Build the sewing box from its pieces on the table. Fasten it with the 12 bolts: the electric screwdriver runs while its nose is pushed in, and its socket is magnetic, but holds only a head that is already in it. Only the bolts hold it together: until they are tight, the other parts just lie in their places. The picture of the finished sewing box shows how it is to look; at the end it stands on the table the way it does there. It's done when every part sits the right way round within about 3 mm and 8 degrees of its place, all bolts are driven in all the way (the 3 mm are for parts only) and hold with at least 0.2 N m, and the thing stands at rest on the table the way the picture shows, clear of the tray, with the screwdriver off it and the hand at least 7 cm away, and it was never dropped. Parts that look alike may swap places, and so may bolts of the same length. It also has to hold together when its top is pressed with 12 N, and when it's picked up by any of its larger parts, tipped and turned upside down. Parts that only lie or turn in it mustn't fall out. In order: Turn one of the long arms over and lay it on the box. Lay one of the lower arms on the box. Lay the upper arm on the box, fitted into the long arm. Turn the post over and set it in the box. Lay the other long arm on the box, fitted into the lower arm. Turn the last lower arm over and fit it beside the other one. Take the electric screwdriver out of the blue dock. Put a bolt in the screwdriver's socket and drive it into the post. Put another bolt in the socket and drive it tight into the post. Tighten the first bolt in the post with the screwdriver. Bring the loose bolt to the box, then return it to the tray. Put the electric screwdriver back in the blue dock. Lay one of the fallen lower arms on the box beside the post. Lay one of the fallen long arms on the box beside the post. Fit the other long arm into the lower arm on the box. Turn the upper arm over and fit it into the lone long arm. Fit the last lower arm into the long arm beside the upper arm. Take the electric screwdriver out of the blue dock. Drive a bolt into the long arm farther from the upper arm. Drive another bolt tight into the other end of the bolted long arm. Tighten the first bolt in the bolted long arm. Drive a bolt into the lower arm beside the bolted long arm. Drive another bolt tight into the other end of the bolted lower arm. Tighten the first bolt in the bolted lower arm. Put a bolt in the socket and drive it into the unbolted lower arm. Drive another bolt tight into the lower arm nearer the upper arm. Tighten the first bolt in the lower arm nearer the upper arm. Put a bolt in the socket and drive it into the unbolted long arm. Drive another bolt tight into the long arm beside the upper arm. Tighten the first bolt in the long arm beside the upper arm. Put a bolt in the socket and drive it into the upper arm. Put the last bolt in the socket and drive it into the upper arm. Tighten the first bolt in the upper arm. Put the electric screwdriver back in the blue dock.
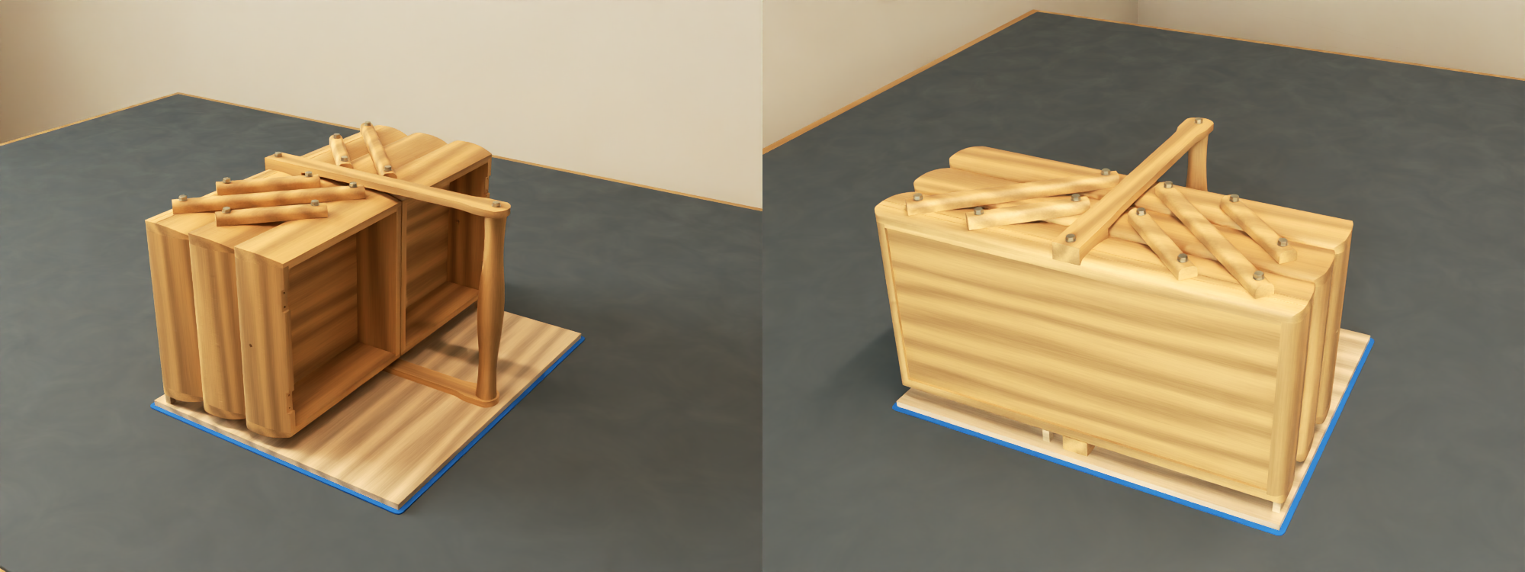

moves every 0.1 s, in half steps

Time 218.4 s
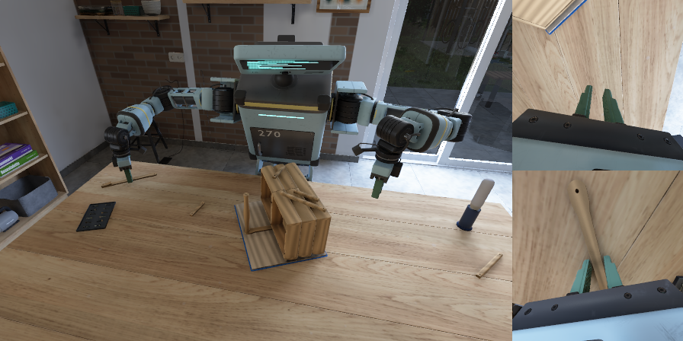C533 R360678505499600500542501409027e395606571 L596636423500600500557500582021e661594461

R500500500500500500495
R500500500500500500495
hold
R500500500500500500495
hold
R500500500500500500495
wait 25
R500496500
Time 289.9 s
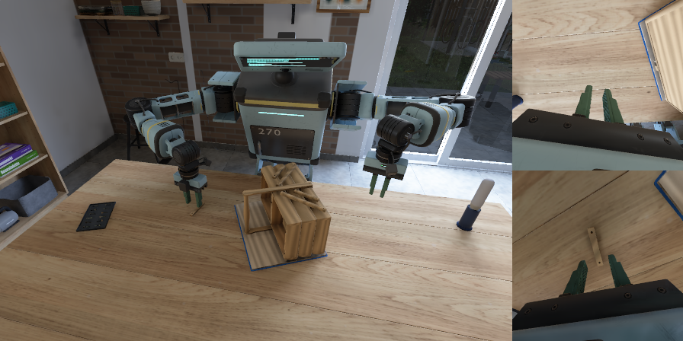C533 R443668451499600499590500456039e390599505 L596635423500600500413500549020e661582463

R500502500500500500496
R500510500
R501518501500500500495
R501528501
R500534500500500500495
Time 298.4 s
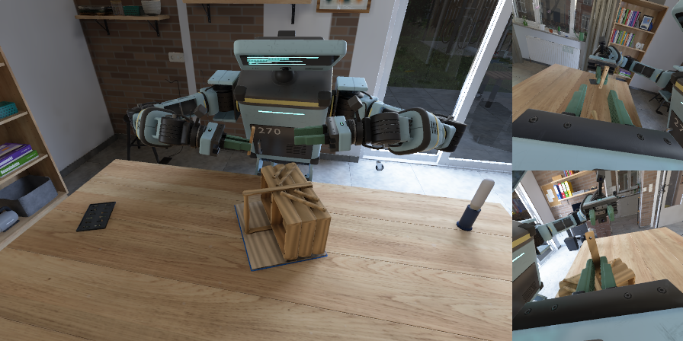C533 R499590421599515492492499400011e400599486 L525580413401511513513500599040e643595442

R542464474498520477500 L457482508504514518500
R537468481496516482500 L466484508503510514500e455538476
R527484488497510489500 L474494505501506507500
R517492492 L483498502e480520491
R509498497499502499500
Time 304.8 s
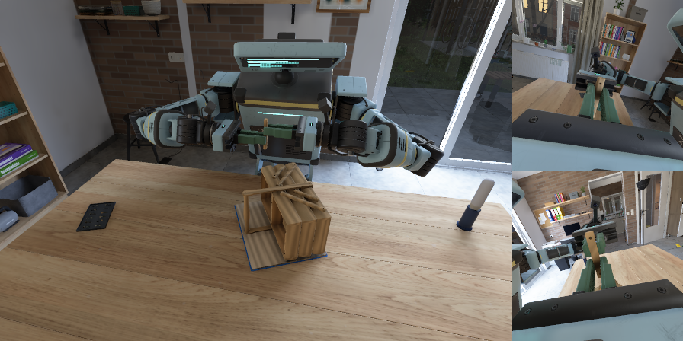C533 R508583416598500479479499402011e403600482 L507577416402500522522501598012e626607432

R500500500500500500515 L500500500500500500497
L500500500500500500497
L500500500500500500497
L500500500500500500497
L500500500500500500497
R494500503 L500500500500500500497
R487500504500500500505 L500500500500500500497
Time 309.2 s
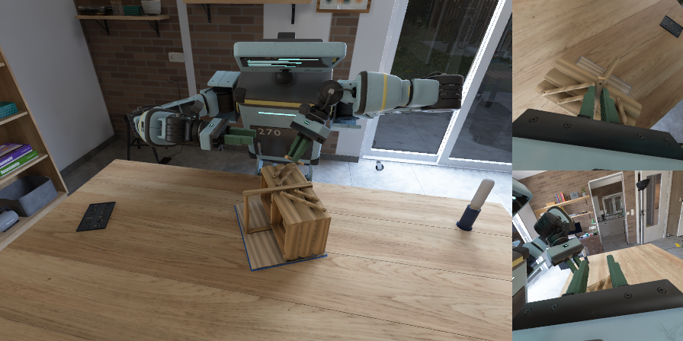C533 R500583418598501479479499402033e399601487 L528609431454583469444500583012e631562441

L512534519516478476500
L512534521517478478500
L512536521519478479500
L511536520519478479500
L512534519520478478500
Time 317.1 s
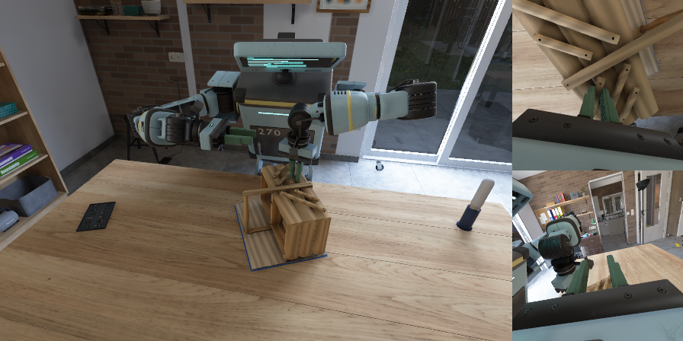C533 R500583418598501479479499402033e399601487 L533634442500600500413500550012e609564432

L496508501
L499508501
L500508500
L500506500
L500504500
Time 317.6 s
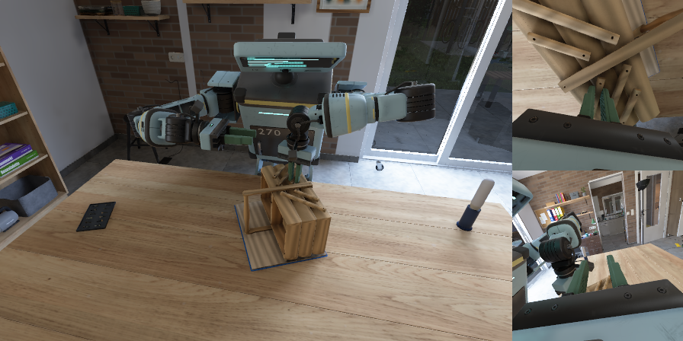C533 R500583418598501479479499402033e399601487 L533636442499600499413500550012e608565431

L500504500
L500506500
hold
L500500500
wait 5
L500500500500498500514
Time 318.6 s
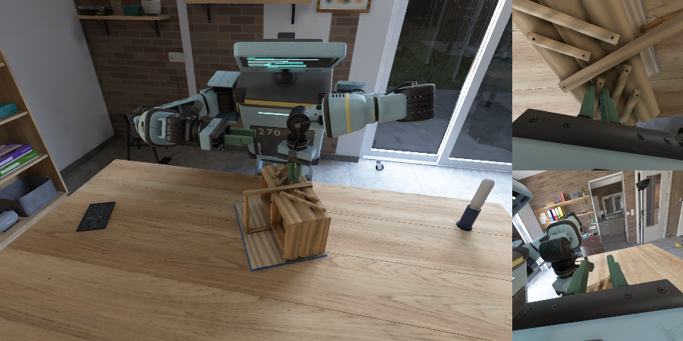C533 R500583418598501479479499402033e399601487 L533636442499600500413500549013e608565431

L500500500500498500509
hold
hold
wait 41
L500498500
L500492500
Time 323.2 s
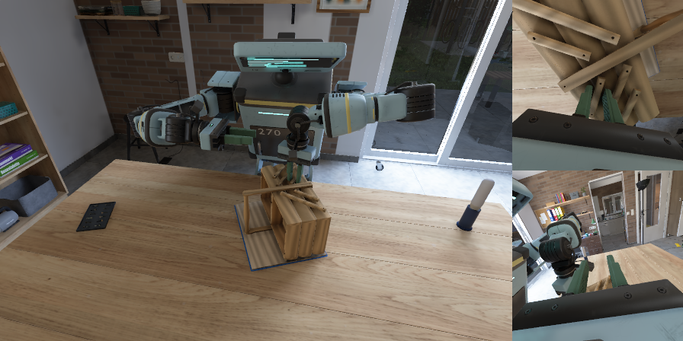C533 R500583418598501479479499402033e399601487 L533636442499600500413500549021e608565431

L500484500
L500476500
L500472500
L500478500
L500486500
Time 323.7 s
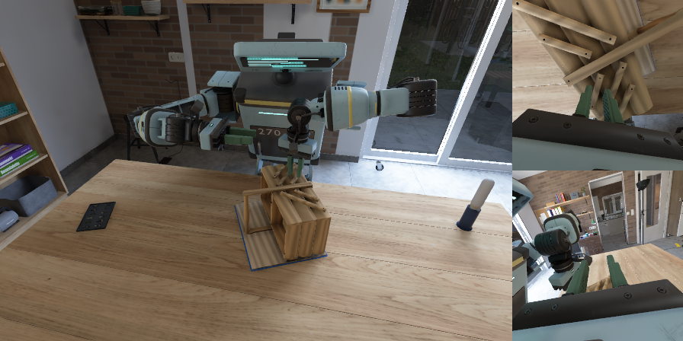C533 R500583418598501479479499402033e399601487 L533630442499600499413500549021e609562432

L500492500
hold
hold
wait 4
R500496500 L500498500e501508496
R501482501 L500484500e503530486
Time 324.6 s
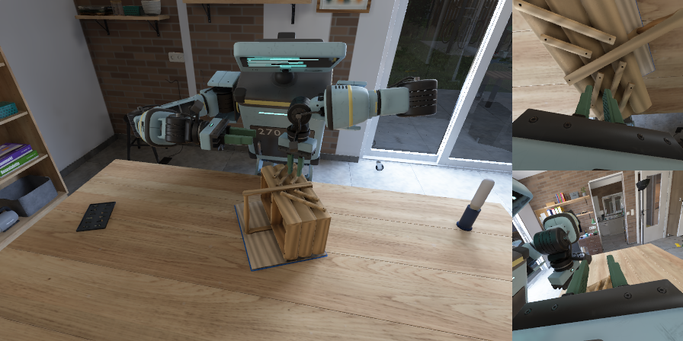C533 R500583418598501479479499402033e399601487 L533629443500600500413500549021e609562432

R501464501499500501500e503466503 L500466500499500501500e505538482
R501452501e504452504 L500454500e502528484
R500448503e506448506 L500450500e497516491
R499456501e506452506 L500456500e494514494
R499468499e506462506 L500468500e492520497
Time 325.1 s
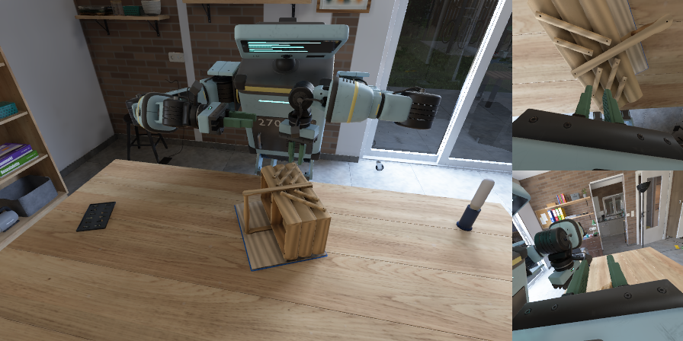C533 R500569419598501479479498402033e400587489 L533616443499600499413500549021e609570429

R499488496501500499500 L499486499e490534496
R499502496 L500500500501500499500e492536497
R500504497
hold
hold
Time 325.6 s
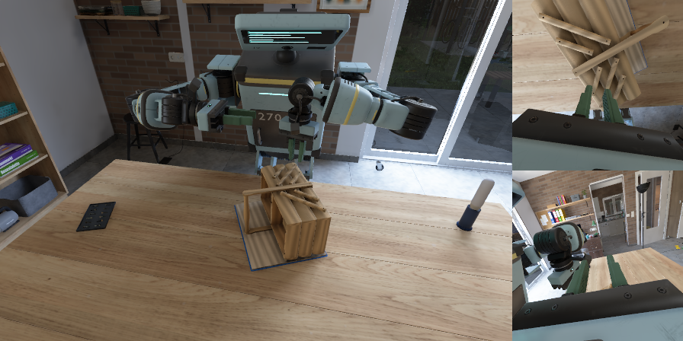C533 R500569418598501479479499402033e401587489 L533615443499600500413500549021e608575428

hold
hold
hold
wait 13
L500498500
L504492499500502500500
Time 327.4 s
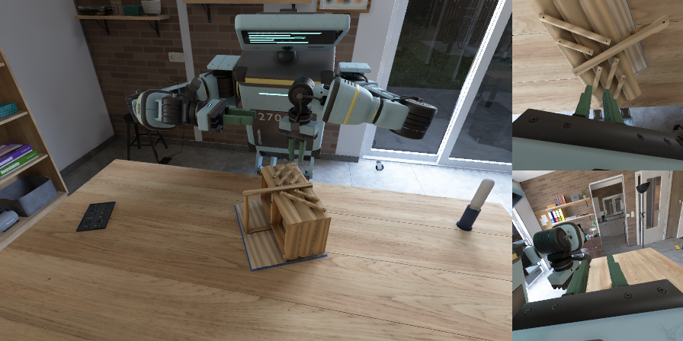C533 R500569418598501479479499402033e401586489 L533615443499600499413500549021e608575428

L517484498499504501500
L535480496499508501500
L558478494499512501500
L579478490497516503500e587482527
L594482491497518503503e607476542
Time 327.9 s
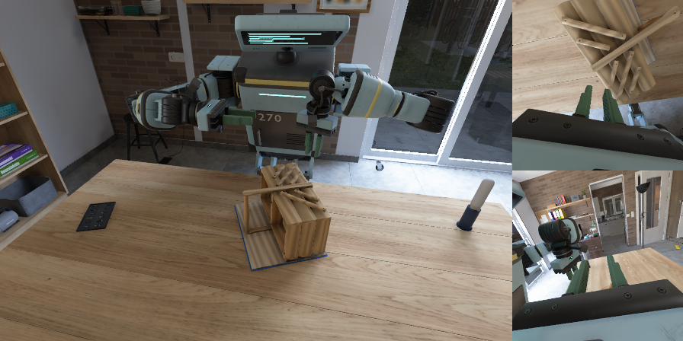C533 R500569418598501479479499402033e401587489 L548610441497600497419499558021e621572432

L602486491497520503500
L601488489496520501505
L602496488496520501500
L602494488497520503507
L601496489497520503500
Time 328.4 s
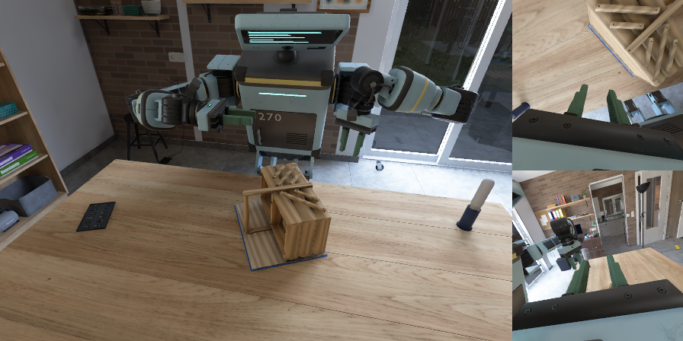C533 R500569418598501479479499402033e401586489 L576607439494600495431499573036e650574451

L602498488497520503506
L602498488497520503500
L601500489497520503507
L602502491497520503500
L602504491497520503506
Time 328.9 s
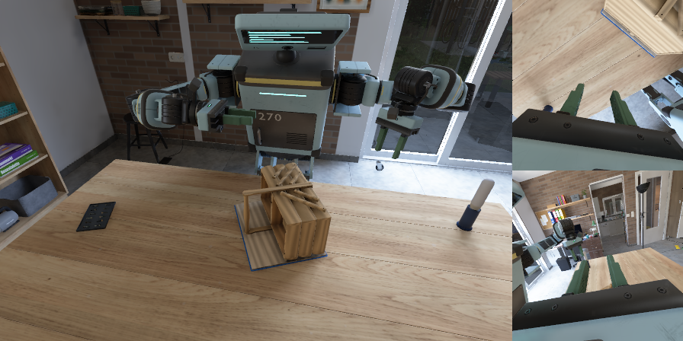C533 R500569418598501479479499402033e401586489 L605607437489599494446499584055e669576479

L599504491497520503500e531508590
L601504489497520503506
L599506491497520503500e516508571
L601506489497522503504
L601512489499522501500
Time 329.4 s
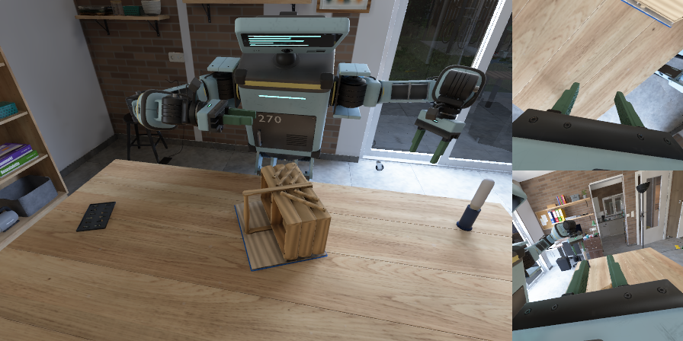C533 R500569418598501479479499402033e400587489 L632609435484599495464499593065e675578501

L602514491500520503500
L602514491499520504500e502504531
L602516491497520503500
L601516489497520503500
L601518489499520504504
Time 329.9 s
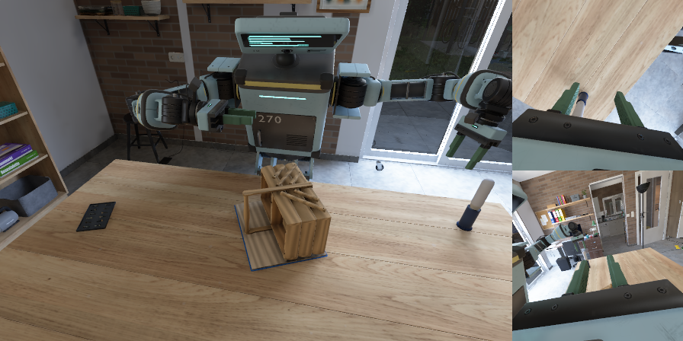C533 R500569418598501479479499402033e400587488 L660613433479598497482499598065e675578509

L601520489499520504500
L599524491500520503497
L596526491500520503500
L585528490500520503500
L569530491499516501500
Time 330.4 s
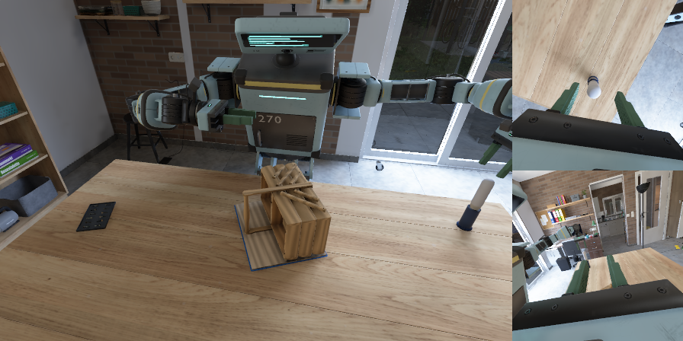C533 R500569418598501479479499402033e400587488 L686620431474597501500499600066e675578504

L547528494500510500500
L526520495500506500500
L509512497
hold
hold
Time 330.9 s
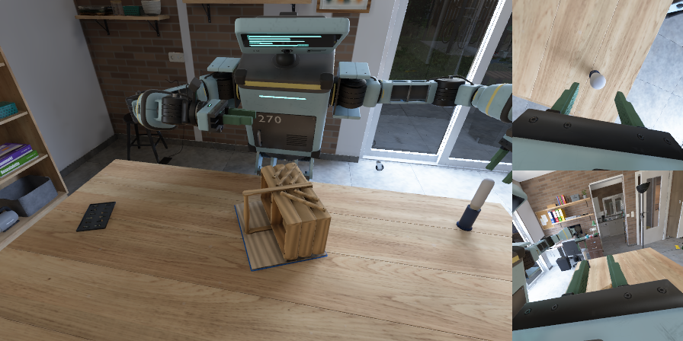C533 R500569418598501479479499402033e400587488 L691624431474596502504499600066e675578500

hold
hold
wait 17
L500500500500502500503
L499506499
L496516499500500500492
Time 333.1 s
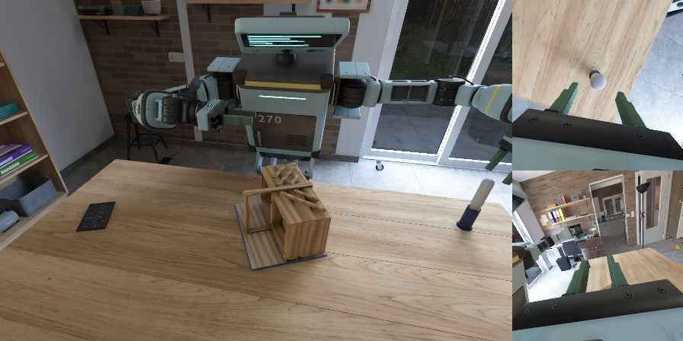C533 R500569418598501479479499402033e400587488 L691625431474597502505499600069e675578500

L490530501
L487544501500500500489
L486550503
L484552501500500500496
L486546500
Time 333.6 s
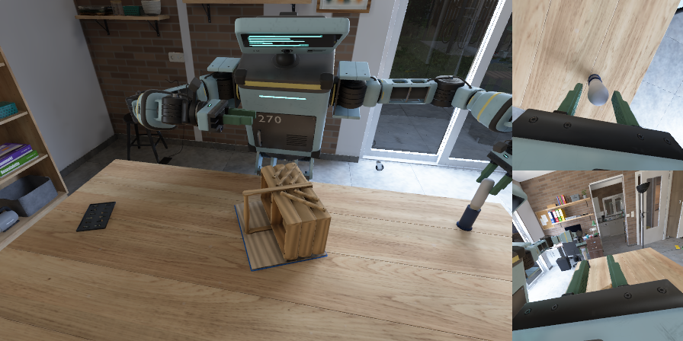C533 R500569418598501479479499402033e400587488 L687637431474597502505499600054e675578502

L489540500500500500496
L490530501
L494522500
L497514500
L497508500
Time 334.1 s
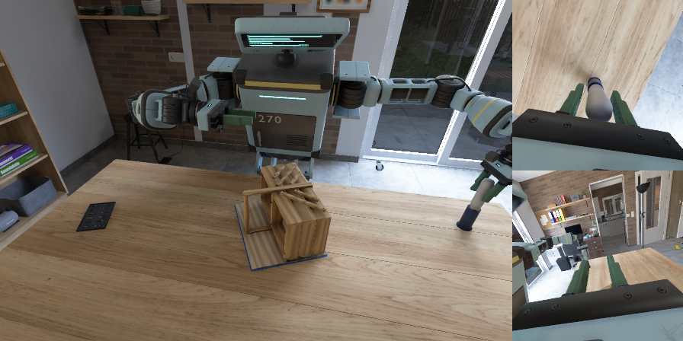C533 R500569418598501479479499402033e400587488 L685644431474597502505499600050e675578502

L499504501
L500502500500500500503
hold
L500500500500500500460
L500500500500500500460
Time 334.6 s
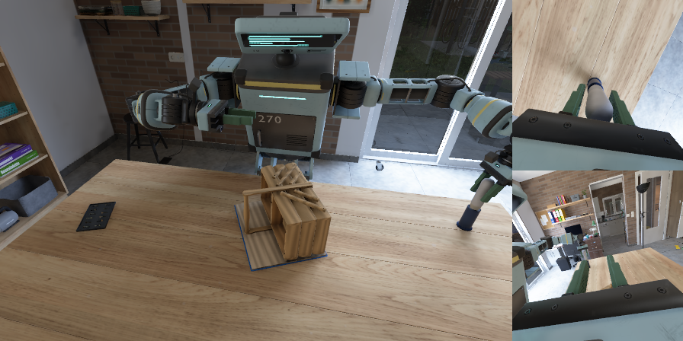C533 R500569418598501479479499402033e400587488 L685644431474597502505499600037e675578502

L500500500500500500460
L500500500500500500490
L500500500500500500490
L500500500500500500490
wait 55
L500498500
L500490500
L500480500
L500468500
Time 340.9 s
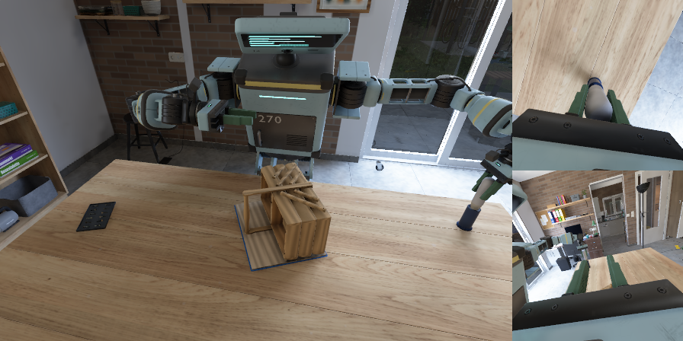C533 R500569418598501479479499402033e400587488 L685642431474597502505499600034e675578502

L500460500
L500456500
L500456500
L500458500
L500458500
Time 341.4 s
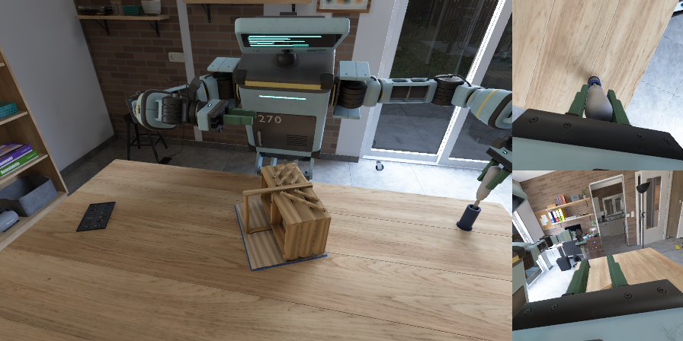C533 R500569418598501479479499402033e400587488 L685631431474597502505499600034e675577503

L500458500
L500456500
L500452500e499506496
L500454500
L500462500
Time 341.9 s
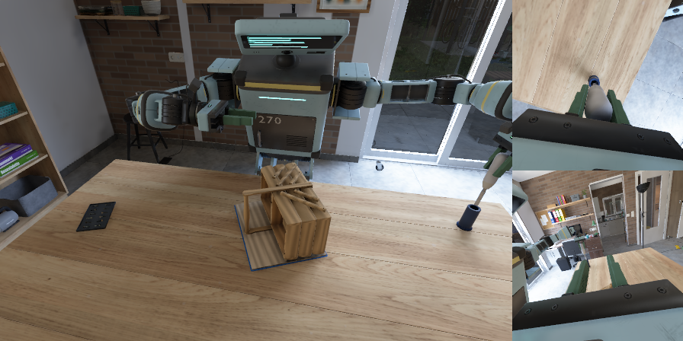C533 R500569418598501479479499402033e400588488 L685619431474597502505499600034e675578502

L500474500
L500488500
hold
hold
L499498501
hold
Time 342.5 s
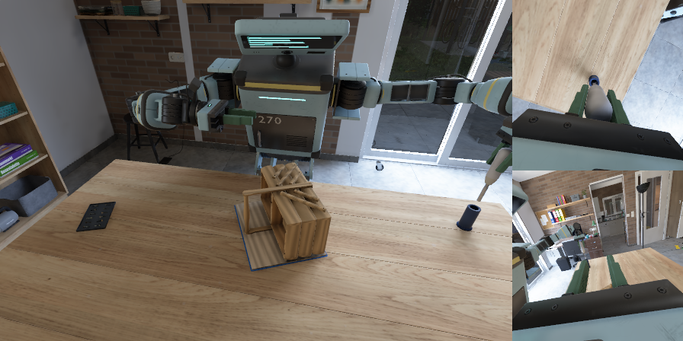C533 R500569418598501479479499402033e400588488 L685616431474597502505499600034e675578501

hold
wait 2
B499497500
B498492500
B497487500
B496483500
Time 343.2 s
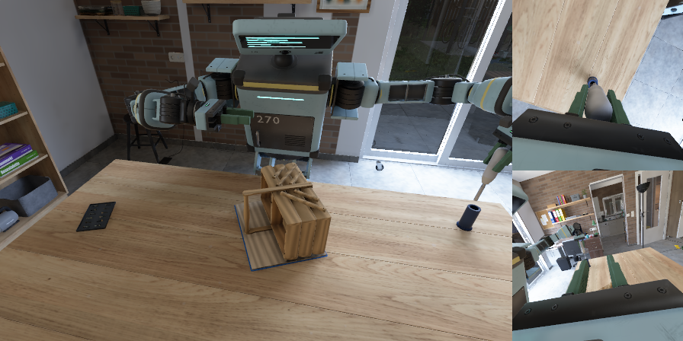C533 R498569419598501479479499402033e398588490 L683616432474596502505499600034e672578503

B495479500
B494475500
B493472500
B493469500
B492466500
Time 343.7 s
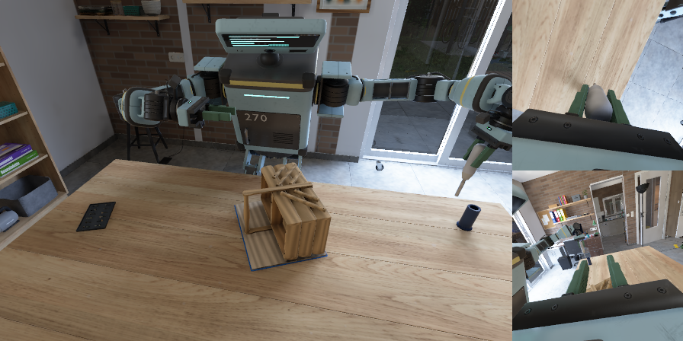C533 R485569426598501479479499402033e384588496 L669616439474597502505499600034e659578509

B492465500
B491464500
B491463499
B491463499
B492464500
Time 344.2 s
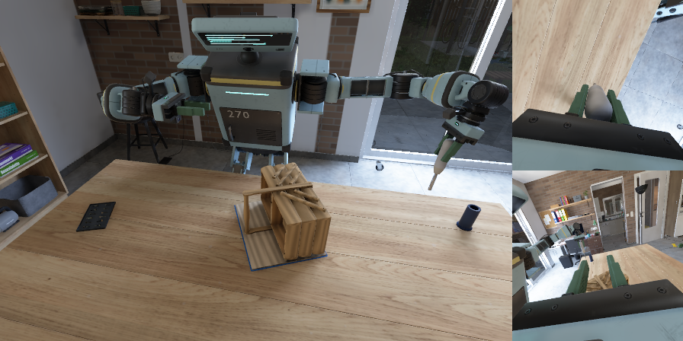C533 R466569435598501479479499402033e366588505 L650616447474597502505499600034e640578518

R500500500 B492466500
B492468500
B493470500
B494472500
B494476500
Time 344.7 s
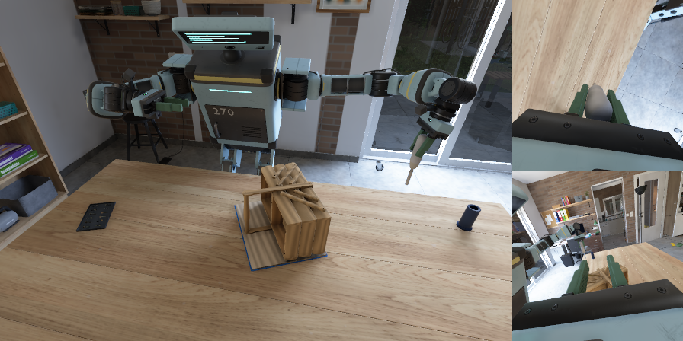C533 R449569442598501479479499402033e350588513 L634616455474597502505499600034e624578525

B495480500
B496485500
B498489500
B499494500
hold
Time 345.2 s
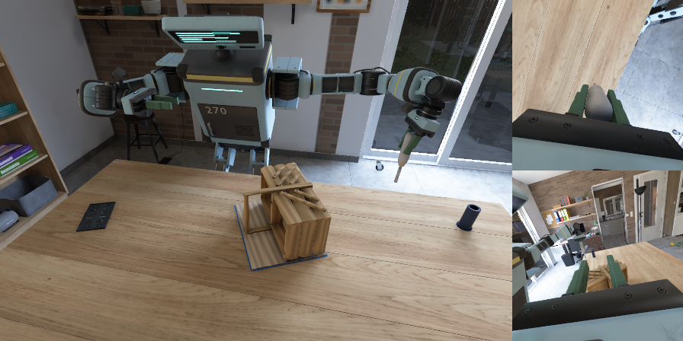C533 R442569446598500479479499402033e343588516 L627616458474597502505499600034e617578529

hold
hold
hold
hold
hold
